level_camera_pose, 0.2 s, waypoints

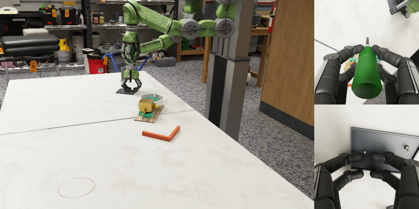R -142 592 1725, 1 100 8, -100 0 8, 11, tips 18 -13 130, 18 14 131, -18 13 130, -18 -13 130. L -128 340 1510, -2 100 1, 63 1 77, 12, tips 18 15 145, 18 -13 145, -18 -5 145, -18 6 146. Base. Camera 1355, 1 37 93, 100 -3 0
R464648681501600508400500508011t500500500i500500500m500500500r500500500 L468585628498600501563501577012t500500500i500500500m500500500r500500500 B500500500

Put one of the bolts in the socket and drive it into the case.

R465649681501600509400500508011t500499501m500500501r500500501 L468585628498600501563501577000t499482491i503531480m503516493r503474484
